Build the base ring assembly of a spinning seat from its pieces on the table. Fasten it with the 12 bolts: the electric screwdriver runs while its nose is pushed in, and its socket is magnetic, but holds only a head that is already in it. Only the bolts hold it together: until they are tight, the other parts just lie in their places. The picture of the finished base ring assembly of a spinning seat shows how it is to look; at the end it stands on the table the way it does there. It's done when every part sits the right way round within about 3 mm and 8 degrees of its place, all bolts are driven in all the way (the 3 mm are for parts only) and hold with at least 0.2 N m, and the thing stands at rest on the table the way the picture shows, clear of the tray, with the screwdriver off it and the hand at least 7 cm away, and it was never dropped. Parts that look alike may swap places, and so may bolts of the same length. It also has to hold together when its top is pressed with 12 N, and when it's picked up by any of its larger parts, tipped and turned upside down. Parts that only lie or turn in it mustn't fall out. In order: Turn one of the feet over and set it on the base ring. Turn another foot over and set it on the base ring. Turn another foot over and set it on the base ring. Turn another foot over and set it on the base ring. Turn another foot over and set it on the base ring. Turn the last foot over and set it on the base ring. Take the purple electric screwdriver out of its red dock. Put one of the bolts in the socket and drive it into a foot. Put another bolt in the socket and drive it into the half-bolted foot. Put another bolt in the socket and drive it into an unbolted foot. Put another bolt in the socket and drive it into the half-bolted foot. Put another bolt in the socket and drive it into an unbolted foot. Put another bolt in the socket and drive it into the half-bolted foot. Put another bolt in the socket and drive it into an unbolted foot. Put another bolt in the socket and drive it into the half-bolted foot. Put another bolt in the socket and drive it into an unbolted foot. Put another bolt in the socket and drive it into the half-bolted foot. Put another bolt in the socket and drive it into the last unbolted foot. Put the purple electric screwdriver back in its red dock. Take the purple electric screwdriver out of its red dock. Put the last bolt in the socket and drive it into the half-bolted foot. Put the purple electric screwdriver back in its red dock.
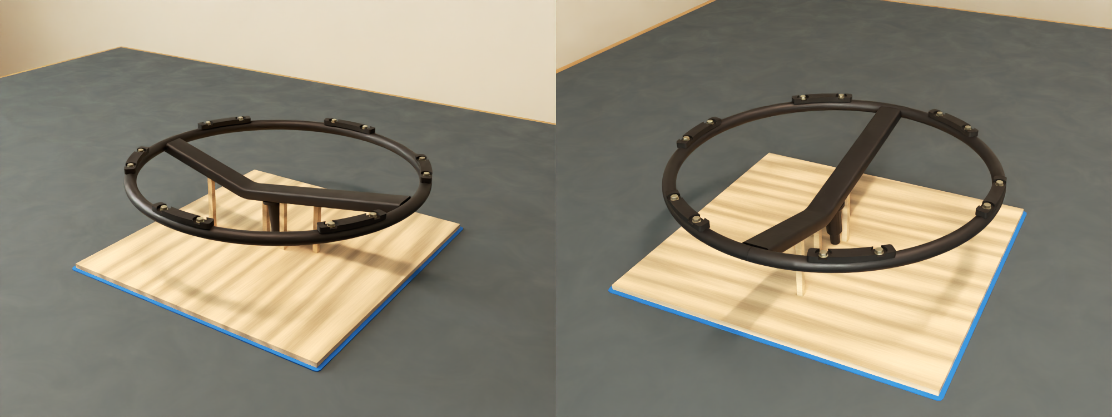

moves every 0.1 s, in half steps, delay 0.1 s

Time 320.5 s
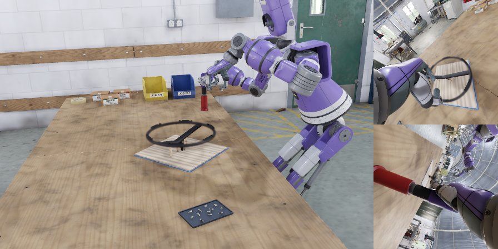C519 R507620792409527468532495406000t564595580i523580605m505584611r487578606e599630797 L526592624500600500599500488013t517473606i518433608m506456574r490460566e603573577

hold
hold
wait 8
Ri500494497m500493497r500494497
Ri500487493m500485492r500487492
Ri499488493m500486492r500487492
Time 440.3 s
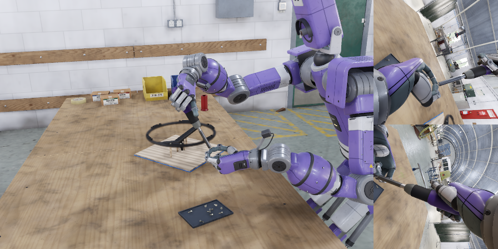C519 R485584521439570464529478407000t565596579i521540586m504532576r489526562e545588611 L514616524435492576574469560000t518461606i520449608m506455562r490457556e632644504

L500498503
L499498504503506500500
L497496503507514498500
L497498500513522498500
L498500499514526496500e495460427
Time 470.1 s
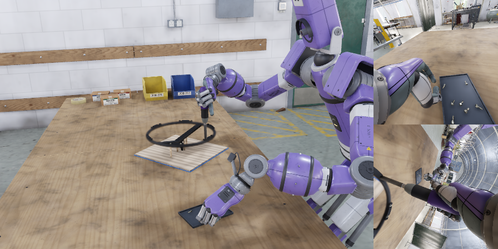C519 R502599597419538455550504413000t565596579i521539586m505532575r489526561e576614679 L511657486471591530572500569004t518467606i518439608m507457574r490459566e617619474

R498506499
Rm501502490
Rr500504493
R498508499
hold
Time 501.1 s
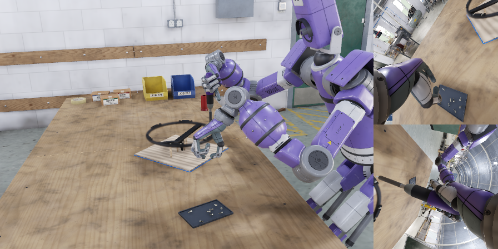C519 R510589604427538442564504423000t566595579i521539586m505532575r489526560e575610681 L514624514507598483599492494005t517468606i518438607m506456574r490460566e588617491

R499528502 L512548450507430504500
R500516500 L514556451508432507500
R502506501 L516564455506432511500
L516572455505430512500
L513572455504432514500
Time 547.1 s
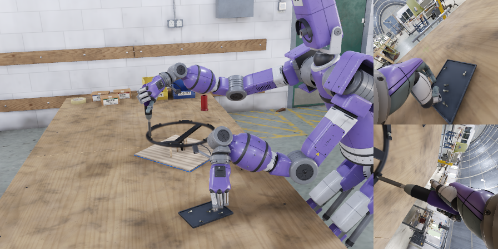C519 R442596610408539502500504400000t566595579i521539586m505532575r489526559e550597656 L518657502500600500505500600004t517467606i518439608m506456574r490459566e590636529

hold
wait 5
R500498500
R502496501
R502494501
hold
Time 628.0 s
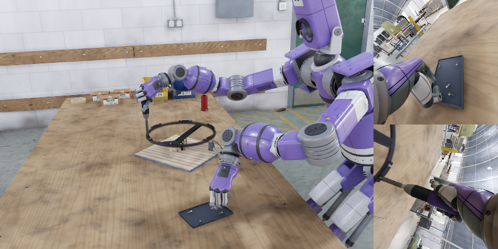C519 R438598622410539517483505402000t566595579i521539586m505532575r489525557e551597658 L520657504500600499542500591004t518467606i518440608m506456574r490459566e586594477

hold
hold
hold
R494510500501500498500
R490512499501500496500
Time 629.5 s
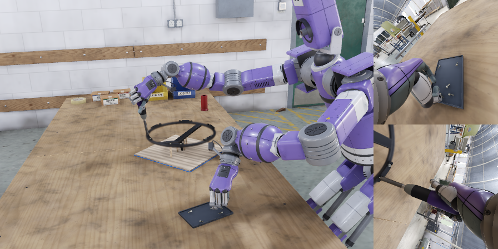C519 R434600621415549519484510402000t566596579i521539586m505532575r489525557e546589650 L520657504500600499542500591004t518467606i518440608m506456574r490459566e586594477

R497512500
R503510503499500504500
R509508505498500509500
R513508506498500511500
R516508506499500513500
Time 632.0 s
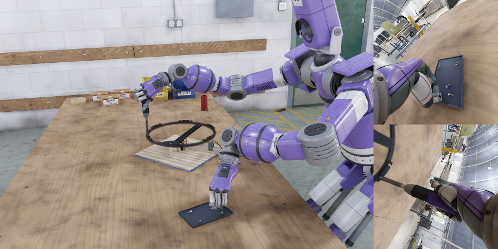C519 R439597623410539518483505402000t566596579i521539586m505532574r489525557e551597658 L520657504500600500542500591004t518467606i518440608m506456574r490459566e586594477

hold
R498502499
R497506497
R496508499
R496512499
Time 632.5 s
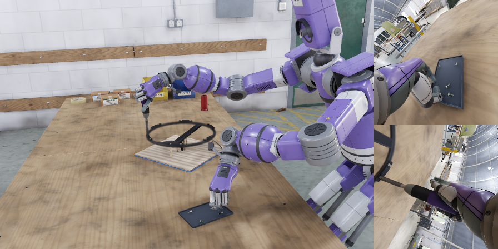C519 R438597622410539518483505402000t566595579i521539586m505532574r489525557e551597658 L520657504500600500542500591004t518467606i518440608m506456574r490459566e586594477

R496516499
hold
hold
hold
R498512499
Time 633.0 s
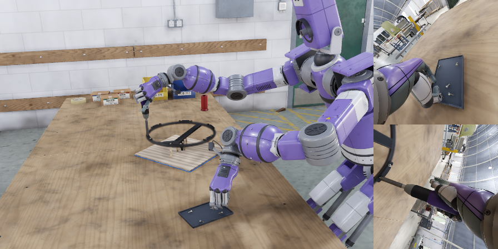C519 R438598622410540518483505402000t566595579i521539586m505532574r489525557e551597657 L520657504500600500542500591004t518467606i518440608m506456574r490459566e586594477

hold
hold
hold
hold
R499512502
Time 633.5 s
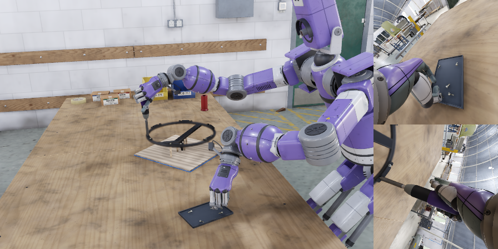C519 R438598622410540518483505402000t566595579i521539586m505532574r489525557e551597657 L520657504500600500542500591004t518467606i518440608m506456574r490459566e586594477

hold
hold
hold
hold
hold
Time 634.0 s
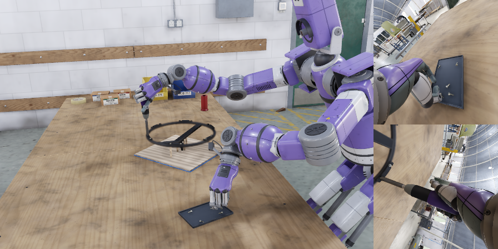C519 R438598622410540517483505402000t566596579i521539586m505532574r489525557e551597657 L520657504500600500542500591004t518467606i518440608m506456574r490459566e586594477

hold
hold
R498512499
hold
hold
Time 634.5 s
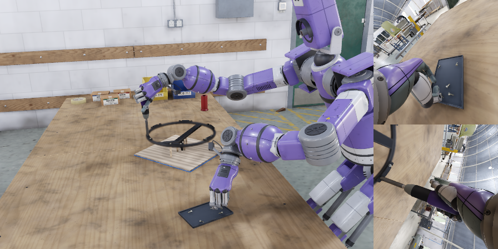C519 R438598622410540518483505402000t566596579i521539586m505532574r489525557e551597657 L520657504500600500542500591004t518467606i518440608m506456574r490459566e586594477

hold
hold
hold
hold
R500510500500500503500
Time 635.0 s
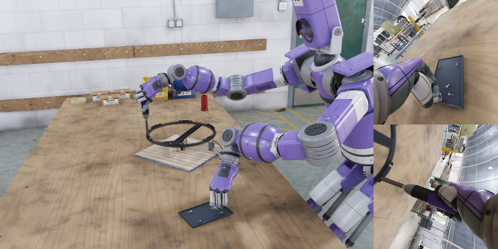C519 R438598622410540518483505402000t566596579i521539586m505532574r489525557e551597657 L520657504500600500542500591004t518467606i518440608m506456574r490459566e586594477

R506508500499500507500
R509506502499500510500
R510506504499500510500
R509506502498500509500
R509508502496500510500
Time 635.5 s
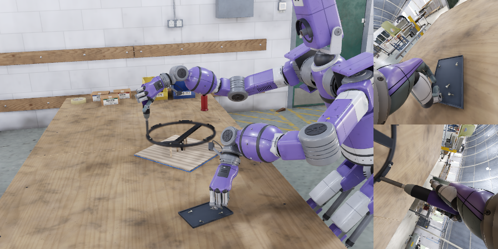C519 R440597623408536517483503402000t566595579i521539586m505532574r489525557e553600660 L520657504500600500542500591004t518467606i518440608m506456574r490459566e586594477

R509506502498500509500
R506508502499500507500
R504508501499500507500
R506510502499500507500
R505510504498500506500
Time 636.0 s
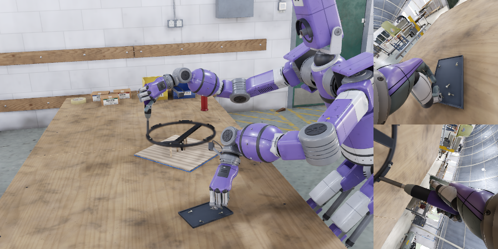C519 R442597623406531516483501401000t566595579i521539586m505532574r489525557e556603663 L520657504500600500542500591004t518467606i518440608m506456574r490459566e586594477

R503510503498500506500
R497510500500500503500
R493510499501500498500
R487512499502500494500
R483514498504502493500
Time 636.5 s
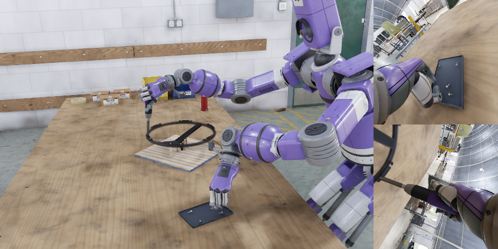C519 R442597623406531516483500401000t566595579i521539586m505532574r489525557e555602662 L520657504500600500542500591004t518467606i518440608m506456574r490459566e586594477

R481514497504502490500
R480514496504500490500
R483514495504500493500
R489512498504500495500
R493512499503500497500
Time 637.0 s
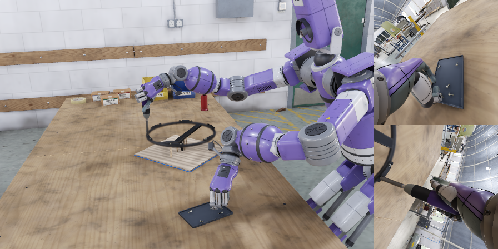C519 R438598622409539517483504402000t566595579i521539586m505532574r489525557e551597658 L520657504500600499542500591004t518467606i518440608m506456574r490459566e586594477

hold
hold
hold
hold
R497510500502500501500
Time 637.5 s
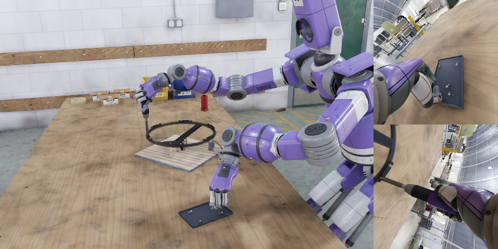C519 R438598622410540517483505402000t566596579i521539586m505532574r489525557e551597657 L520657504500600500542500591004t518467606i518440608m506456574r490459566e586594477

R491510498503500497500
R488512495502500494500
R488512495504500493500
R489512498504500493500
R491512498502500494500
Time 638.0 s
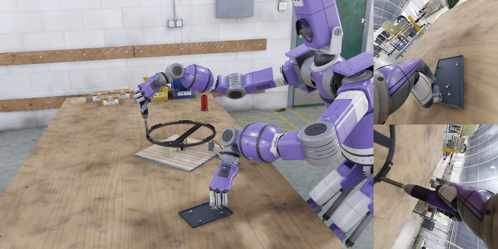C519 R436599622412544518483507402000t566596579i521539586m505532574r489525557e548593654 L520657504500600499542500591004t518467606i518440608m506456574r490459566e586594477

R491514498502500494500
R491512498
R491512498503500497500r500504494
R491512498504500495500
R493512499
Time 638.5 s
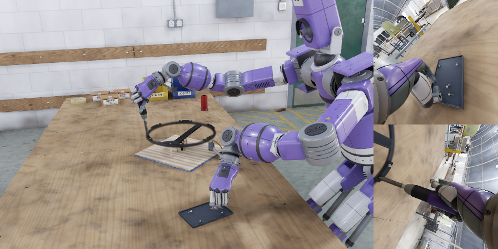C519 R434599621414548519484509402000t566596579i521539586m505532574r489525557e546590650 L520657504500600499542500591004t518467606i518440608m506456574r490459566e586594477

R494512500503500497500
R496512502
R500510503500500503500
R507508504499500507500
R513506506498500511500
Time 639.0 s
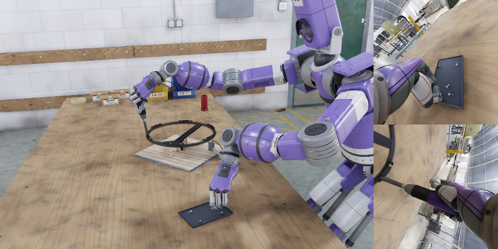C519 R434600621415549519484510402000t566595579i521539586m505532574r489525557e546590651 L520657504500600500542500591004t518467606i518440608m506456574r490459566e586594477

R513506506498500511500
R516506506497500513500
R514506505498500511500
R510506504499500510500
R506506502499500507500
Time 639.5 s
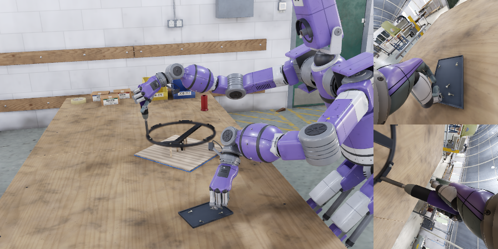C519 R437598622411541518483506402000t566596579i521539586m505532574r489525556e550596657 L520657504500600500542500591004t518467606i518440608m506456574r490459566e586594477

hold
hold
hold
hold
R500510500
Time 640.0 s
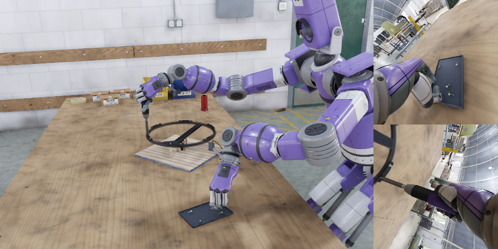C519 R438598622410540518483505402000t566596579i521539586m505532574r489525556e551597657 L520657504500600500542500591004t518467606i518440608m506456574r490459566e586594477

R503500500e505500510
R506490500
R504490501
hold
hold
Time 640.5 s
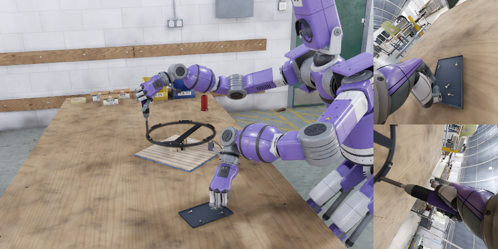C519 R439597622410539518483505402000t566596579i521539586m505532574r489525556e551597659 L520657504500600500542500591004t518467606i518440608m506456574r490459566e586594477

hold
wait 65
R501498498
R501496498
hold
R498496499
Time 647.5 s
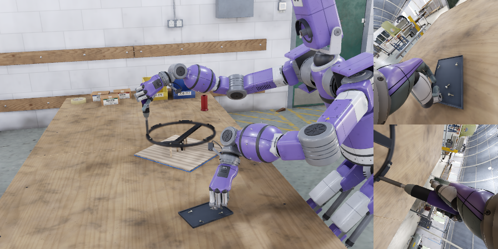C519 R439596622410539518483505402000t566595579i521539586m505532574r489525556e551596659 L520657504500600500542500591004t518467606i518440608m506456574r490459566e586594477

R498494499
R500492500
R500488500
R499488502
R500488500
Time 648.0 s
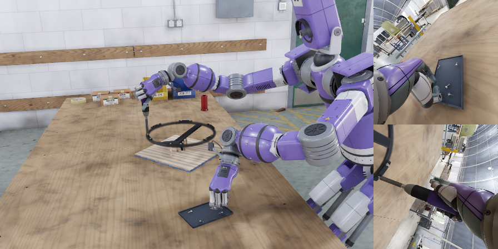C519 R438595622410539518483505402000t566595579i521539586m505532574r489525556e551595658 L520657504500600499542500591004t518467606i518440608m506456574r490459566e586594477

R502490501
hold
hold
hold
hold
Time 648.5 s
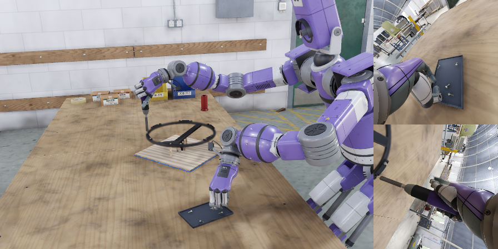C519 R438593622410539518483505402000t566595579i521539586m505532574r489525556e551595659 L520657504500600500542500591004t518467606i518440608m506456574r490459566e586594477

hold
hold
hold
hold
hold
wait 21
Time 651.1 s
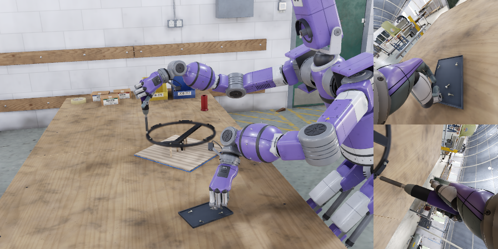C519 R438593622410539518483505402000t566595579i521539586m505532574r489525556e551595659 L520657504500600500542500591004t518467606i518440608m506456574r490459566e586594477

hold
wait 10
R501496498 L500492500
R501492498 L500478500
R501486498 L502460501500502500500
R500484500 L507442504503506497500
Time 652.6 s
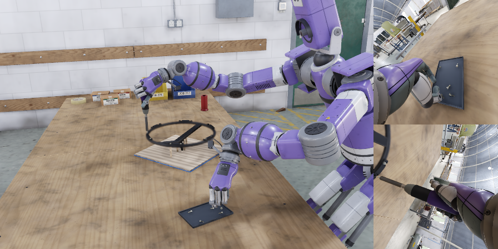C519 R438592622410539518483505402000t566595579i521539586m505532574r489525556e550594658 L520653504500600500543500590004t518467606i518440608m506456574r490459566e586593476

R500484500 L517426507507518492500
R501482498 L531414514512534486500e528450466
R504474498 L539406516516548485500
R506460500 L541400517515556486500
R504448501 L536396516512562492500
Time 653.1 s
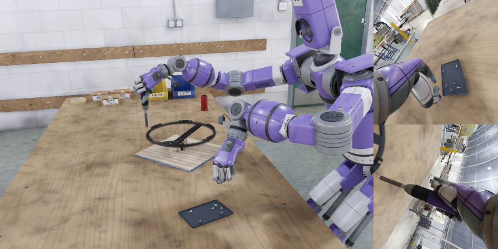C519 R439586622410539518483505402000t566595579i521539586m505532574r489525556e549591658 L528631508511599507568487572004t518467606i518440608m506456574r490459566e593582468

R503442500 L529394515510566498500
R500446500 L522392511506572505500e552454471
R500462500 L514396505502572510500
R500476500 L510398501500570516500
L508408497498566517500
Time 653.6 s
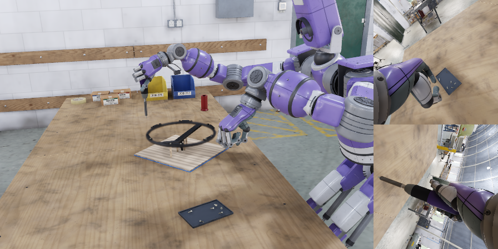C519 R439576622410539518483505402000t566595579i521539586m505532574r489525556e548585657 L533607510510599504596489525004t518467606i518440608m506456574r490459566e603573462

L507424495498556517500
L504444495498540514500
L503468497499524507500
L501486498500510503500
hold
